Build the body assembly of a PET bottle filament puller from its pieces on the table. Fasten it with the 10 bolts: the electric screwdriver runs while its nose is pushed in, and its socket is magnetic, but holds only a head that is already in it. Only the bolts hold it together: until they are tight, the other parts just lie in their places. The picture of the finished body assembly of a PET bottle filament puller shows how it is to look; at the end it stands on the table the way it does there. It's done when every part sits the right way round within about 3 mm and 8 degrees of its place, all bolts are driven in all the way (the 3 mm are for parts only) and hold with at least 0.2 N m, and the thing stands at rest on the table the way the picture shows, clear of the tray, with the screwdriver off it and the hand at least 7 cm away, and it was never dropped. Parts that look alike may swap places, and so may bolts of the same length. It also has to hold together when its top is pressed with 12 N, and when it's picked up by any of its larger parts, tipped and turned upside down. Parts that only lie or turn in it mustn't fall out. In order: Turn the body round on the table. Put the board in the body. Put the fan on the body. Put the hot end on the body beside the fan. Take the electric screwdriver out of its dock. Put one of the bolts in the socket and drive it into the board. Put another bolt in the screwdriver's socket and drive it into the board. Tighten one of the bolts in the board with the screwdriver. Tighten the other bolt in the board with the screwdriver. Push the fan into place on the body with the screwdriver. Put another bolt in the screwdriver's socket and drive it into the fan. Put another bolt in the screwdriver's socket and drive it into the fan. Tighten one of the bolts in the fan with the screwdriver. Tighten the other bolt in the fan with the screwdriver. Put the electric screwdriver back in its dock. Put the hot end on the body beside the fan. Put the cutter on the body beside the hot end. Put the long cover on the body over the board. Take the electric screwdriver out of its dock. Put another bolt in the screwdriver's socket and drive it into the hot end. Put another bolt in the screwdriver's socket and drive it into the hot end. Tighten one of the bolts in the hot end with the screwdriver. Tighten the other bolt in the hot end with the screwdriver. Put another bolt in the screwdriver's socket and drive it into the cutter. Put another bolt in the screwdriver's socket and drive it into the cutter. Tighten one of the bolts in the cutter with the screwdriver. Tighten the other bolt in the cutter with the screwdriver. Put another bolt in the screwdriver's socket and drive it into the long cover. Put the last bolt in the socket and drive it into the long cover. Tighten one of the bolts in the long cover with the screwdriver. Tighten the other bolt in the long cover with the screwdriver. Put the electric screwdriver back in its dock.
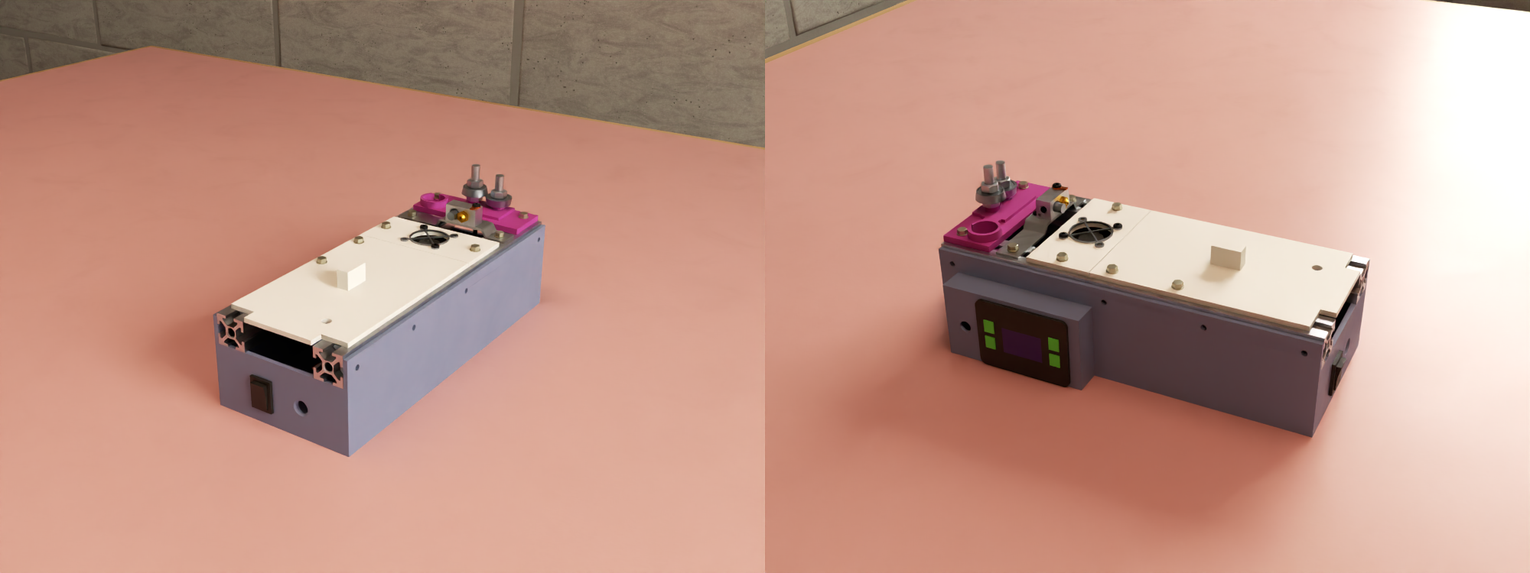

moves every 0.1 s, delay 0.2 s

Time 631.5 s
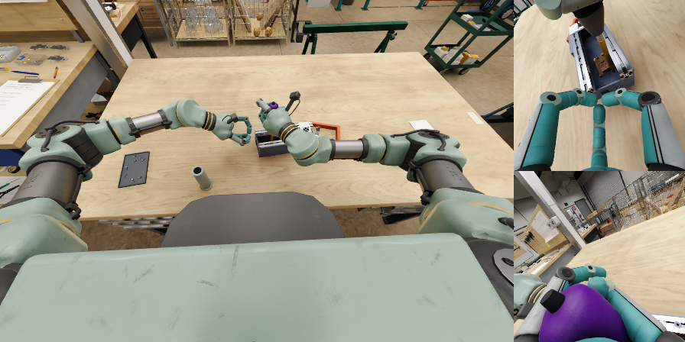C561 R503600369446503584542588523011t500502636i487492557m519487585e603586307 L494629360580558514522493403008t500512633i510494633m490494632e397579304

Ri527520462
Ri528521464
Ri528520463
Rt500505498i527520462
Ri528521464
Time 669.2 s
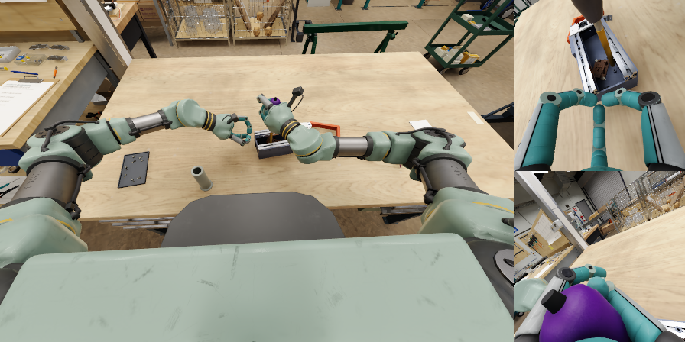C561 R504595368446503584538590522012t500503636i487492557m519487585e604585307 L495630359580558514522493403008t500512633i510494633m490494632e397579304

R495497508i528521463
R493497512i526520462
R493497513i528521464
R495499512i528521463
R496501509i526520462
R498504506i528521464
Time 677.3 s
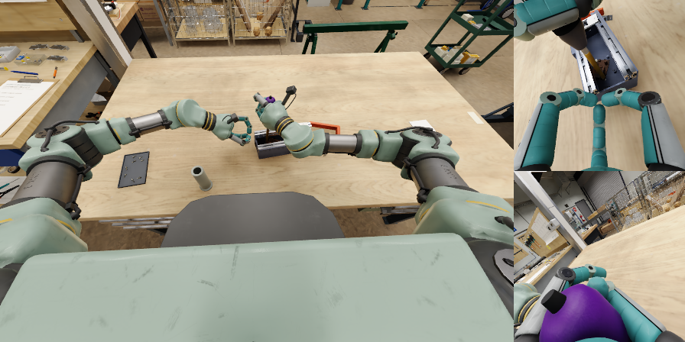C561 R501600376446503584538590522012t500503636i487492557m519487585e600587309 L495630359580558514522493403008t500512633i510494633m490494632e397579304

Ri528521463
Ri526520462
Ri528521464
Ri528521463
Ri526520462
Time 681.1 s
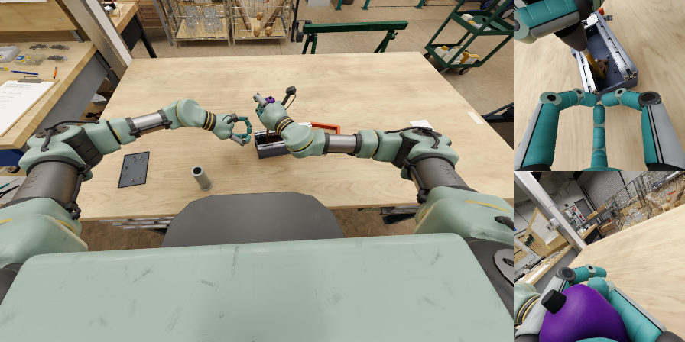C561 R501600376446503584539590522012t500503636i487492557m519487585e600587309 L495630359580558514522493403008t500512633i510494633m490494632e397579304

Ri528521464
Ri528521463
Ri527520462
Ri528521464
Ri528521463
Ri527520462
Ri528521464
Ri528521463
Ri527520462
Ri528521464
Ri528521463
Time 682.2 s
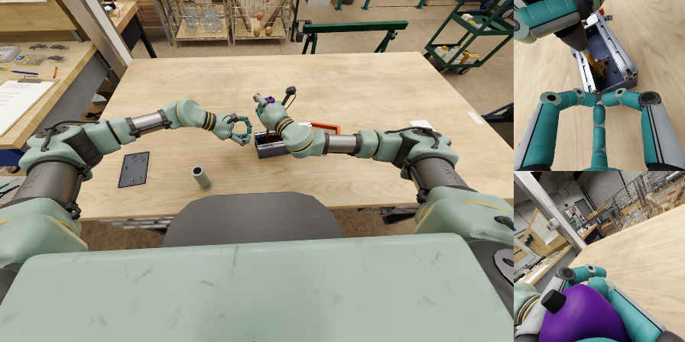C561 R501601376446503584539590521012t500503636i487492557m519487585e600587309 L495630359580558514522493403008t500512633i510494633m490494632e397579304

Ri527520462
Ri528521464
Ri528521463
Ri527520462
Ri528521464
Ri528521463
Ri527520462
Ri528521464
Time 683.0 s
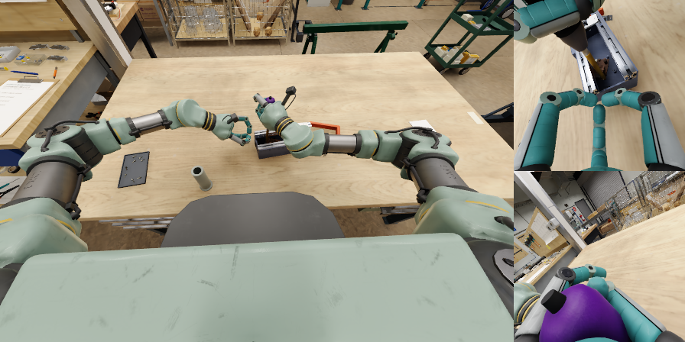C561 R501601376446503584538590522012t500503636i487492557m519487585e600587309 L495630359580558514522493403008t500512633i510494633m490494632e397579304

Ri528521463
Ri527520462
Ri528521464
Ri528521463
Ri527520462
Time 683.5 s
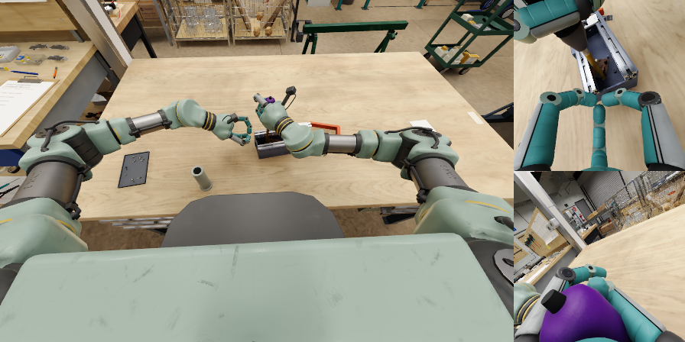C561 R501601376446503584538590522012t500503636i487492557m519487585e600587309 L495630359580558514522493403008t500512633i510494633m490494632e397579304

Ri528521464
Ri528521463
Ri527520462
Ri528521464
Ri528521463
Ri527520462
Ri528521464
Ri528521463
Ri527520462
Ri528521464
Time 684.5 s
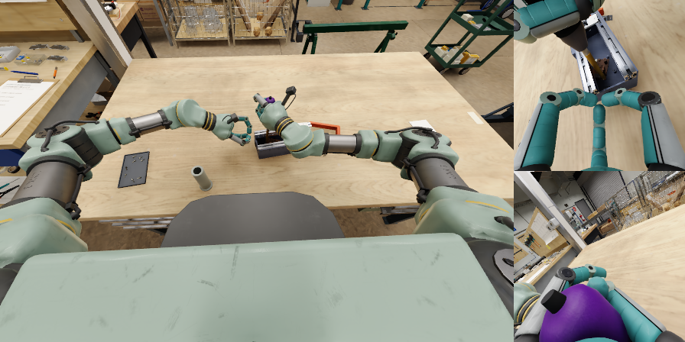C561 R501601376446503584538590522012t500503636i487492557m519487585e600587309 L495630359580558514522493403008t500512633i510494633m490494632e397579304

Ri528521463
Ri527520462
Ri528521464
Ri528521463
Ri527520462
Ri528521464
Ri528521463
Ri526520462
Ri528521464
R498498498500496500500i528521463
R497498497500493500500i527520462
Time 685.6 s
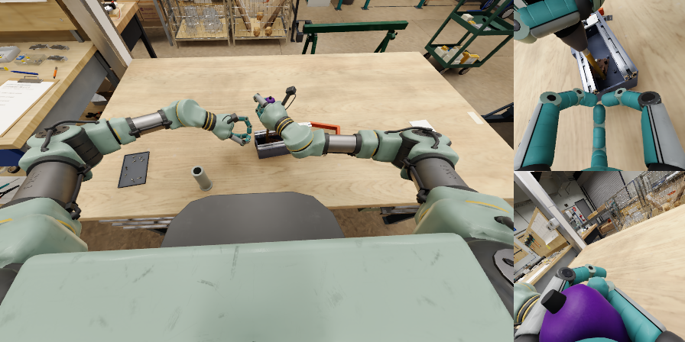C561 R501601376446503584538590522012t500503636i487492557m519487585e600587309 L495630359580558514522493403008t500512633i510494633m490494632e397579304

R496498496500491500500i528521464
R496498496500490500500i528521463
R497498496500490500500i526520462
R497498495500490499500i528521464e505492500
R497498495500490499500i528521463
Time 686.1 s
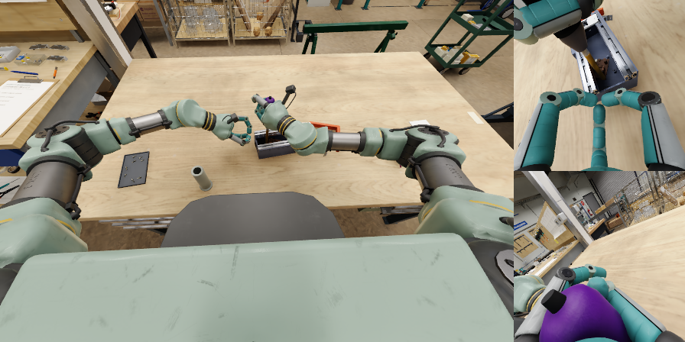C561 R499600375436503577535590526012t500503636i487492557m519487585e602585309 L495630359580558514522493403008t500512633i510494633m490494632e397579304

R497498495500491499500i526520462
Ri528521464
Ri528521463
R500498499499499500500i527520462
Ri528521464
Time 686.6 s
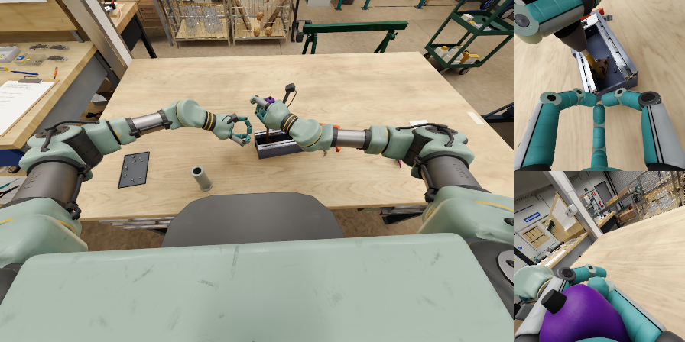C561 R497601373427503569532590530012t500503636i487492557m519487585e604583308 L495630359580558514522493403008t500512633i510494633m490494632e397579304

Ri528521463
R500498498500500499500i526520462
Ri528521464
Ri528521463
Ri527520462
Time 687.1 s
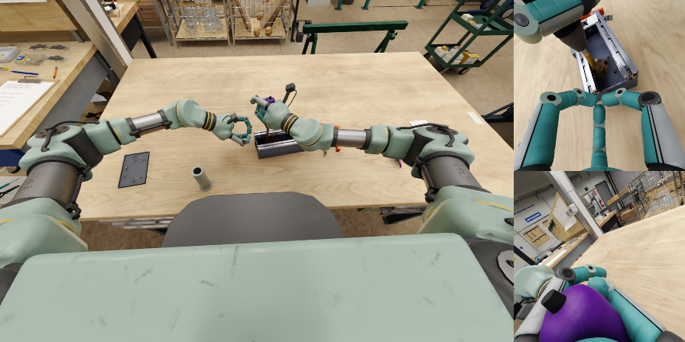C561 R497601373427503568532590530012t500503636i487492557m519487585e604583308 L495630359580558514522493403008t500512633i510494633m490494632e397579304

Ri528521464
Ri528521463
Ri526520462
Ri528521464
Ri528521463
Ri526520462
Ri528521464
Ri528521463
Ri526520462
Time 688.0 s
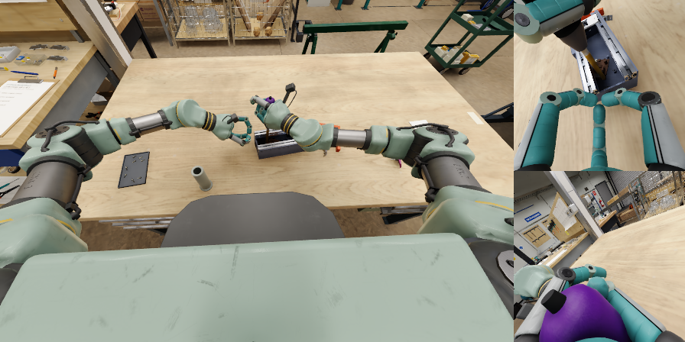C561 R497601373427503568532590530012t500503636i487492557m519487585e604583308 L495630359580558514522493403008t500512633i510494633m490494632e397579304

Ri528521464
Ri528521463
Ri526520462
Ri528521464
Ri528521463
Ri526520462
Ri528521464
Ri528521463
Ri526520462
Ri528521464
Ri528521463
Ri526520462
Ri528521464
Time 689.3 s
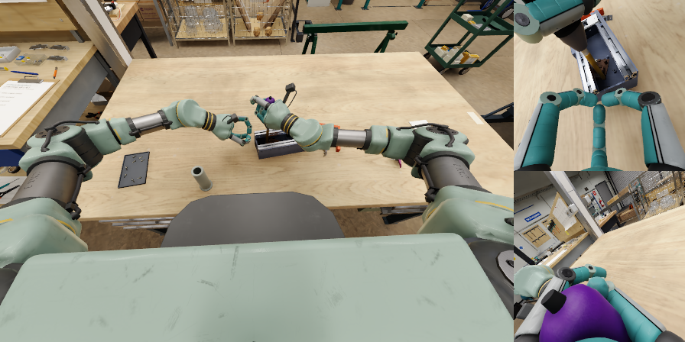C561 R497601373427503568532590530012t500503636i487492557m519487585e604583308 L495630359580558514522493403008t500512633i510494633m490494632e397579304

Ri528521463
Ri526520462
Ri528521464
Ri528521463
Ri526520462
Ri528521464
Ri528521463
Ri526520462
Ri528521464
Ri528521463
Ri526520462
Ri528521464
Ri528521463
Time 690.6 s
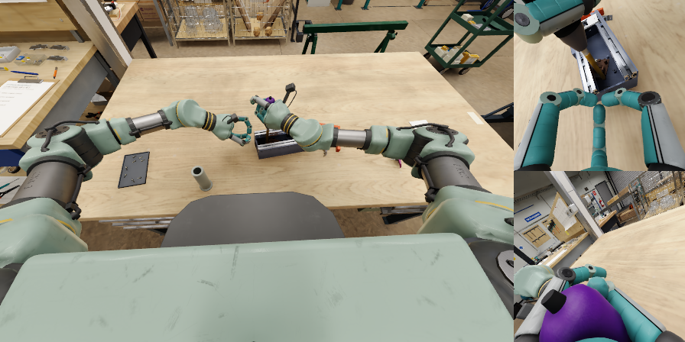C561 R497601373427503568532590530012t500503636i487492557m519487585e604583308 L495630359580558514522493403008t500512633i510494633m490494632e397579304

Ri526520462
Ri528521464
Ri528521463
Ri526520462
Ri528521464
Rt500503498i528521463
Ri526520462
Ri528521464
Ri528521463
Ri526520462
Ri528521464
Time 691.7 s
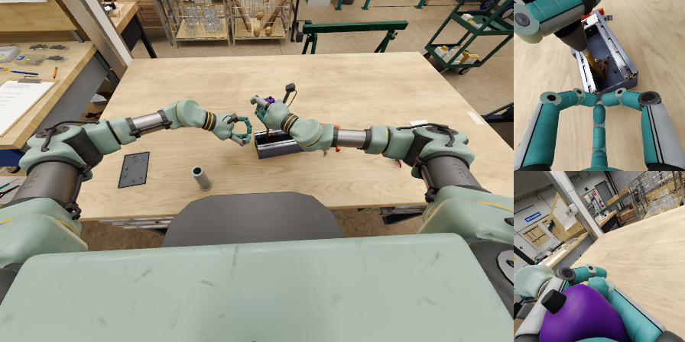C561 R497601373427503568532590530012t500503635i487492557m519487585e604583308 L495630359580558514522493403008t500512633i510494633m490494632e397579304

Ri528521463
Ri526520462
Ri528521464
Ri528521463
Ri526520462
Ri528521464
Ri528521463
Ri526520462
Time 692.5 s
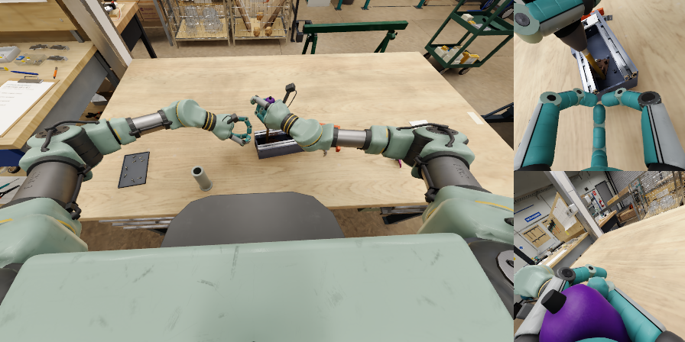C561 R497601373427503568532590530012t500503635i487492557m519487585e604583308 L495630359580558514522493403008t500512633i510494633m490494632e397579304

Ri528521464
Ri528521463
R500499499i526520462
Ri528521464
R499499499i528521463
Ri526520462
Ri528521464
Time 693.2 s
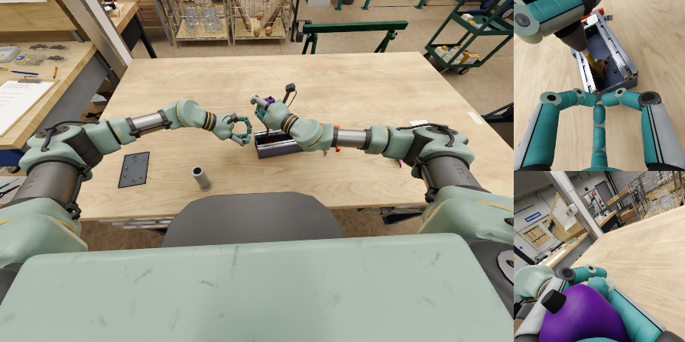C561 R497601373427503568532590530012t500503635i487492557m519487585e604583308 L495630359580558514522493403008t500512633i510494633m490494632e397579304

Ri528521463
Ri526520462
Ri528521464
Ri528521463
Ri526520462
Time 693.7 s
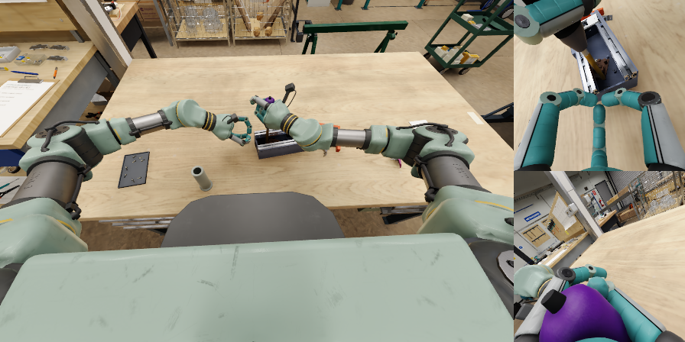C561 R497601373427503568532590530012t500503635i487492557m519487585e604583308 L495630359580558514522493403008t500512633i510494633m490494632e397579304

Ri528521464
Ri528521463
Ri526520462
Ri528521464
Ri528521463
Ri527520462
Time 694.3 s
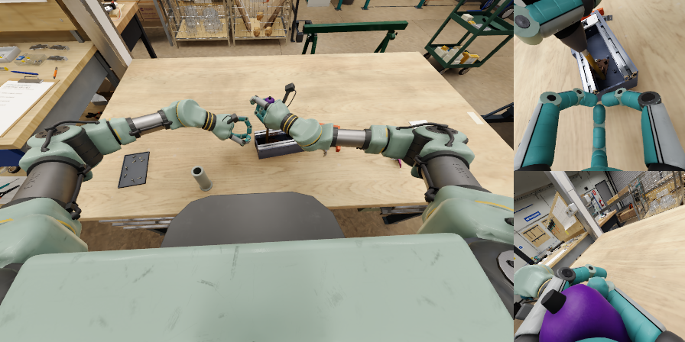C561 R497601373427503568532590530012t500503635i487492557m519487585e604583308 L495630359580558514522493403008t500512633i510494633m490494632e397579304

Ri528521464
Ri528521463
Ri526520462
Ri528521464
Ri528521463
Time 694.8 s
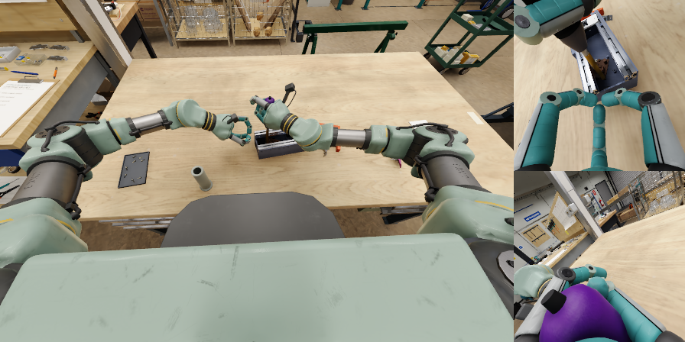C561 R497601373427503568532590530012t500503635i487492557m519487585e604583308 L495630359580558514522493403008t500512633i510494633m490494632e397579304

Ri527520462
Ri528521464
Ri528521463
Ri527520462
Ri528521464
Ri528521463
Ri526520462
Ri528521464
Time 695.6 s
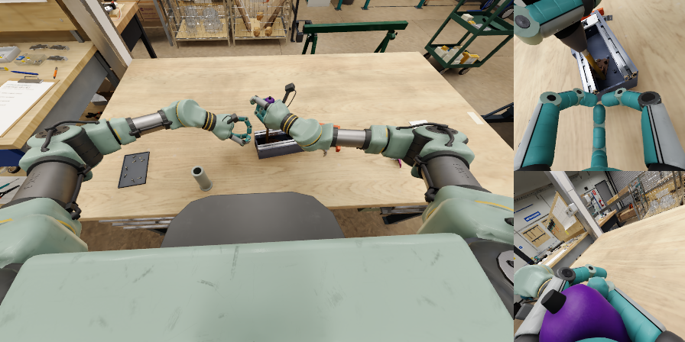C561 R497601373427503568532590530012t500503635i487492557m519487585e604583308 L495630359580558514522493403008t500512633i510494633m490494632e397579304

Ri528521463
Ri527520462
Ri528521464
Ri528521463
Ri527520462
Ri528521464
Ri528521463
Ri526520462
Ri528521464
Ri528521463
Ri527520462
Ri528521464
Ri528521463
Rt500503498i527520462
Ri528521464
Ri528521463
Rt500503499i526520462
Ri528521464
Ri528521463
Ri527520462
Ri528521464
Ri528521463
Ri527520462
Ri528521464
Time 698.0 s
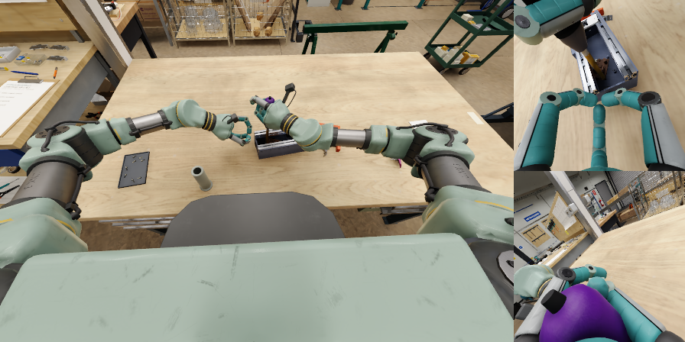C561 R497601373427503568532590530012t500503636i487492557m519487585e604583308 L495630359580558514522493403008t500512633i510494633m490494632e397579304

Ri528521463
Ri526520462
Ri528521464
Ri528521463
Ri527520462
Ri528521464
Ri528521463
Ri526520462
Ri528521464
Ri528521463
Ri527520462
Ri528521464
Ri528521463
R500499498i526520462
Ri528521464
R501499497i528521463
Ri526520462
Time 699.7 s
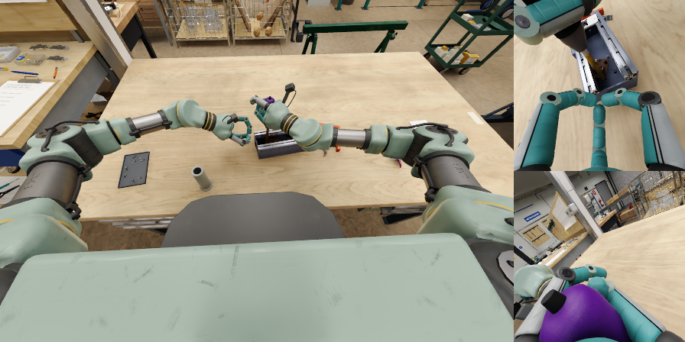C561 R497601373427503568532590530012t500503636i487492557m519487585e604583308 L495630359580558514522493403008t500512633i510494633m490494632e397579304

Ri528521464
Ri528521463
Ri527520462
Ri528521464
Ri528521463
Ri527520462
Ri528521464
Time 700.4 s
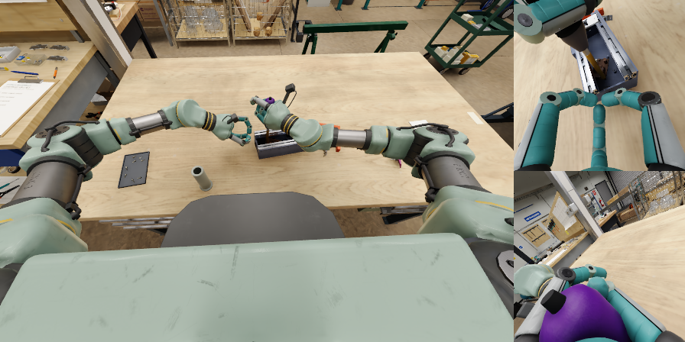C561 R497601373427503568532590530012t500503636i487492557m519487585e604583308 L495630359580558514522493403008t500512633i510494633m490494632e397579304

Ri528521463
Ri527520462
Ri528521464
Ri528521463
Ri527520462
Ri528521464
Ri528521463
Ri527520462
Rt500503499i528521464
Ri528521463
Ri527520462
Rt500503498i528521464
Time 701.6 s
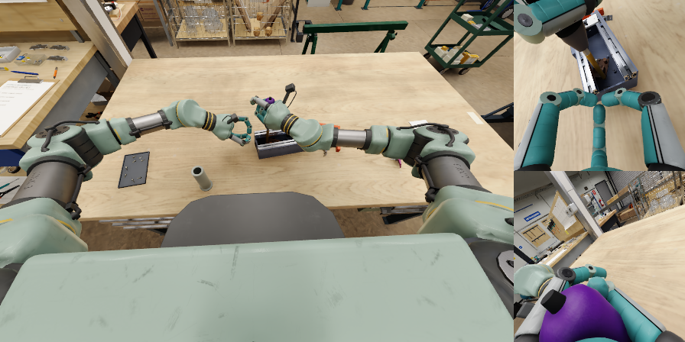C561 R497601373427503568532590530012t500503636i487492557m519487585e604583308 L495630359580558514522493403008t500512633i510494633m490494632e397579304

Ri528521463
Ri527520462
Ri528521464
Ri528521463
Ri527520462
Ri528521464
Ri528521463
Ri527520462
Ri528521464
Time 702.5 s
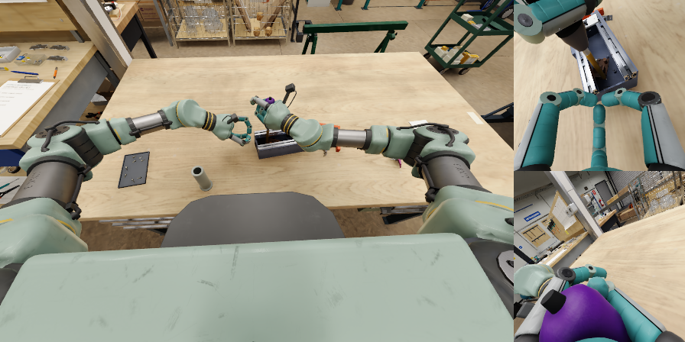C561 R497601373427503568532590530012t500503636i487492557m519487585e604583308 L495630359580558514522493403008t500512633i510494633m490494632e397579304

Ri528521463
Ri527520462
Ri528521464
Ri528521463
Ri527520462
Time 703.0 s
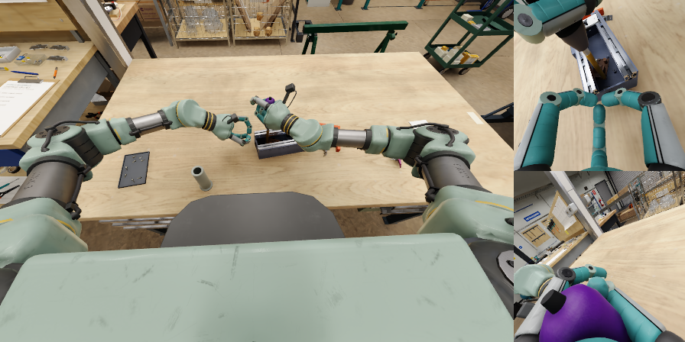C561 R497601373427503568532590530012t500503636i487492557m519487585e604583308 L495630359580558514522493403008t500512633i510494633m490494632e397579304

Ri528521464
Ri528521463
Ri527520462
Ri528521464
Ri528521463
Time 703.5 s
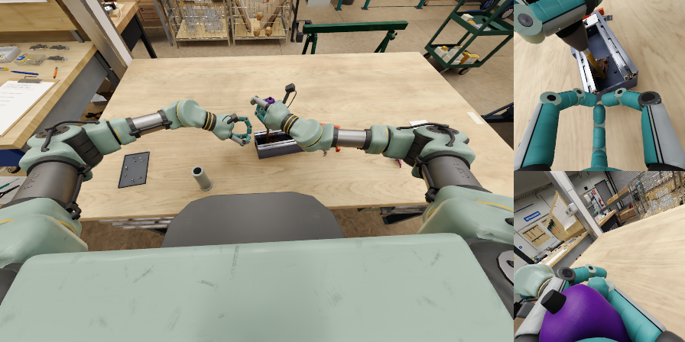C561 R497601373427504568532590530012t500503636i487492557m519487585e604583308 L495630359580558514522493403008t500512633i510494633m490494632e397579304

Ri527520462
Ri528521464
R500498498500498500500i528521463
R498498496500495500500i527520462e501501500
R497498495500492500500i528521464e502502498
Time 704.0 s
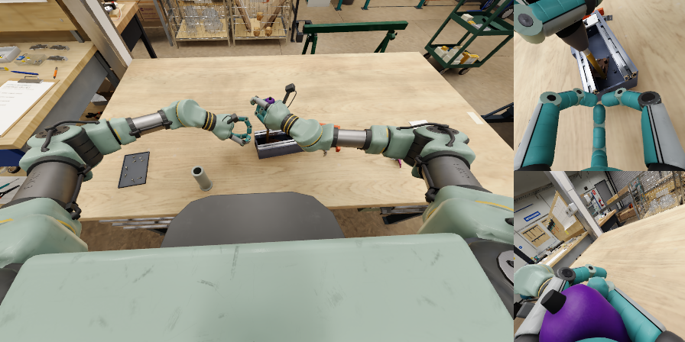C561 R497601373427504568532590530012t500503636i487492557m519487585e604583308 L495630359580558514522493403008t500512633i510494633m490494632e397579304

R497498494501491500500i528521463e502504497
R497497495501490500500i527520462
R497498494500490500500i528521464
R497498494500490500500i528521463
R497498494500490500500i527520462
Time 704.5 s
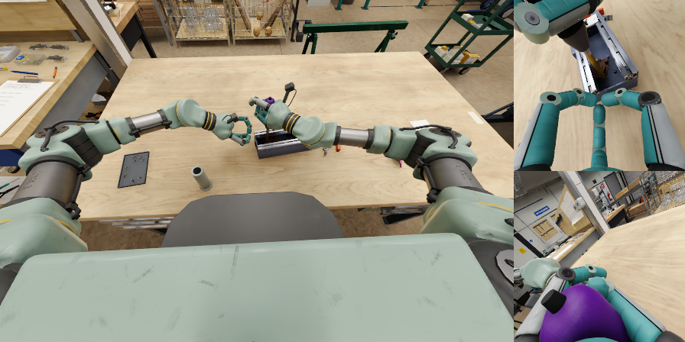C561 R496601371420503560528590534012t500503636i487492557m519487585e606584306 L495629359580558514522493403008t500512633i510494633m490494632e397579304

R498499496500492499500i528521464
Ri528521463
Rt500502499i527520462
R500498498i528521464
Ri528521463
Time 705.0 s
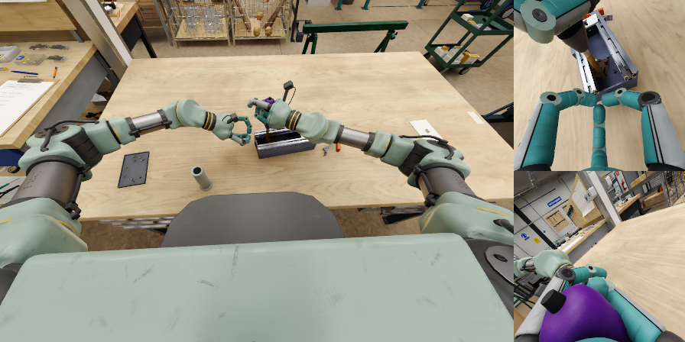C561 R495601369413503549524590537012t500503636i487492557m519487585e606590303 L495629359580558514522493403008t500512633i510494633m490494632e397579304

Ri527520462
Ri528521464
Ri528521463
Ri527520462
Ri528521464
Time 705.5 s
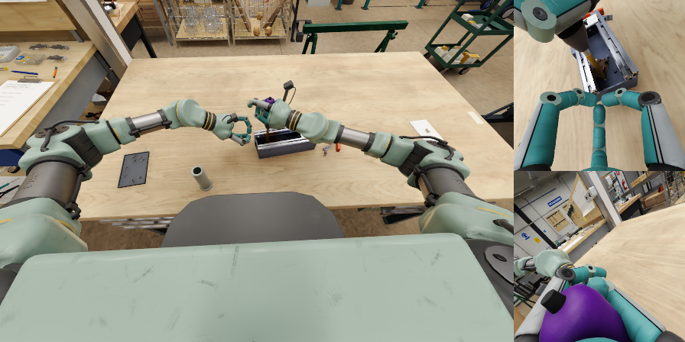C561 R495601369413503549524590537012t500503636i487492557m519487585e606590303 L495629359580558514522493403008t500512633i510494633m490494632e397579304

Ri528521463
Rt500503498i527520462
Ri528521464
Ri528521463
Ri527520462
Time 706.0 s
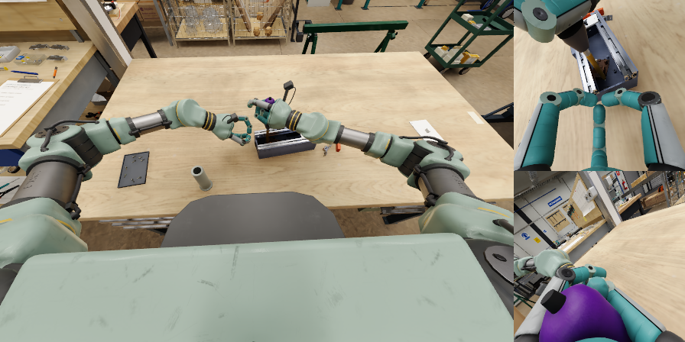C561 R495601368413503549524590537012t500503636i487492557m519487585e606590303 L495629359580558514522493403008t500512633i510494633m490494632e397579304

Rt500503499i528521464
Ri528521463
Ri527520462
Ri528521464
Ri528521463
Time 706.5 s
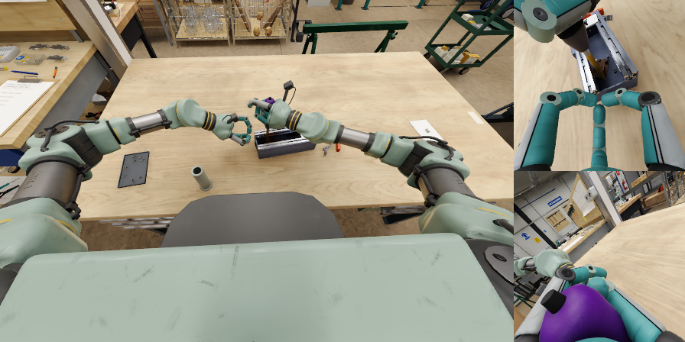C561 R495601368413503549524590537012t500503635i487492557m519487585e606590303 L495629359580558514522493403008t500512633i510494633m490494632e397579304

Ri527520462
Ri528521464
Ri528521463
Ri527520462
Ri528521464
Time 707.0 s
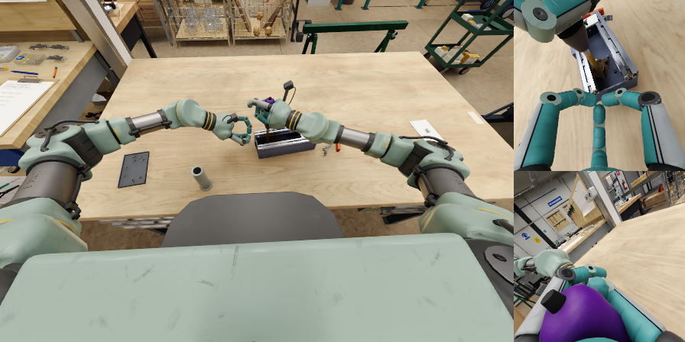C561 R495601368413503549524590537012t500503636i487492557m519487585e606590303 L495629359580558514522493403008t500512633i510494633m490494632e397579304

Ri528521463
Ri527520462
Ri528521464
Ri528521463
Ri527520462
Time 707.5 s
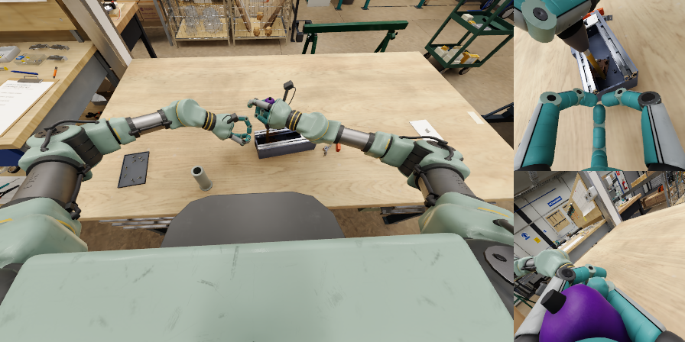C561 R495601368413503549524590537012t500503636i487492557m519487585e606590303 L495629359580558514522493403008t500512633i510494633m490494632e397579304

Ri528521464
Ri528521463
Ri527520462
Ri528521464
Ri528521463
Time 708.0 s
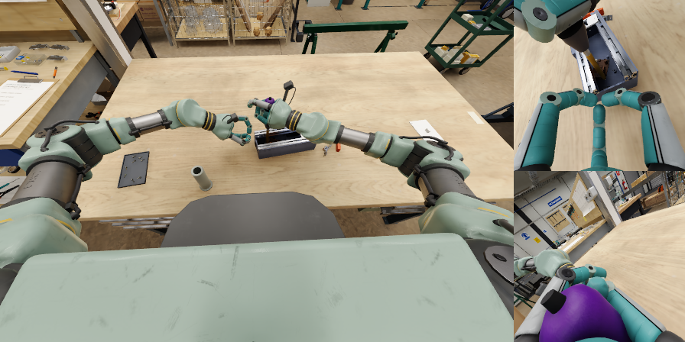C561 R495601368413503549524590537012t500503636i487492557m519487585e606590303 L495629359580558514522493403008t500512633i510494633m490494632e397579304

Ri527520462
Ri528521464
Ri528521463
Ri527520462
Ri528521464
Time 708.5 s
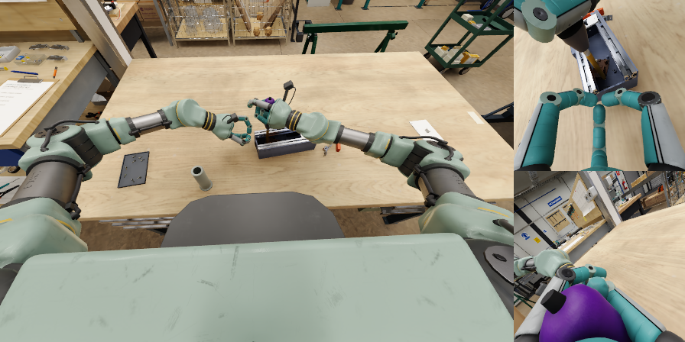C561 R495601368413503549524590537012t500503636i487492557m519487585e606590303 L495629359580558514522493403008t500512633i510494633m490494632e397579304

Ri528521463
Ri527520462
Ri528521464
Ri528521463
Ri527520462
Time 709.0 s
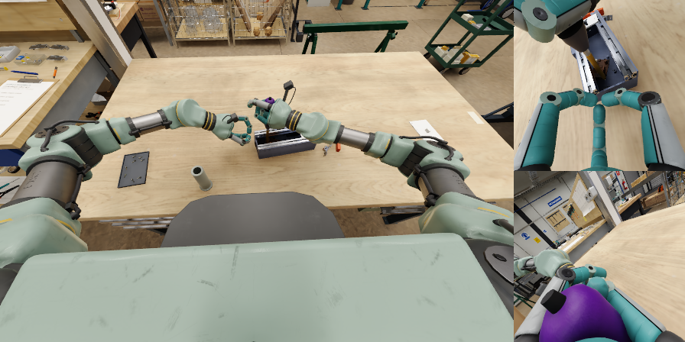C561 R495601368413503549524590537012t500503636i487492557m519487585e606590303 L495629359580558514522493403008t500512633i510494633m490494632e397579304

Ri528521464
Ri528521463
Ri527520462
Ri528521464
Ri528521463
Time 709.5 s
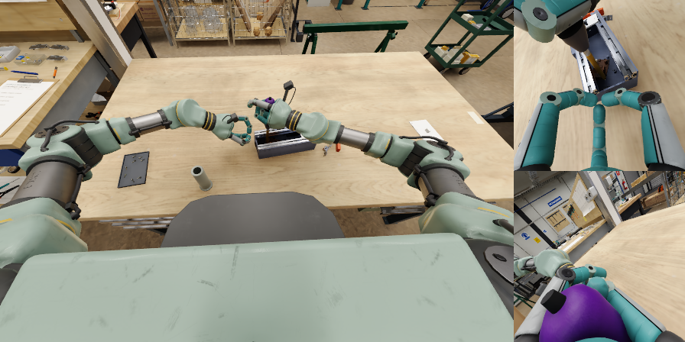C561 R495601368413503549524590537012t500503636i487492557m519487585e606590303 L495629359580558514522493403008t500512633i510494633m490494632e397579304

Ri527520462
Ri528521464
Ri528521463
Ri527520462
Ri528521464
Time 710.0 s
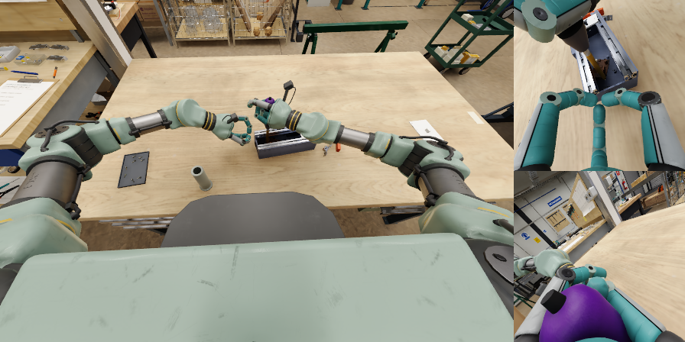C561 R495601368413503549524590537012t500503636i487492557m519487585e606590303 L495629359580558514522493403008t500512633i510494633m490494632e397579304

Ri528521463
Ri527520462
Ri528521464
Ri528521463
Ri527520462
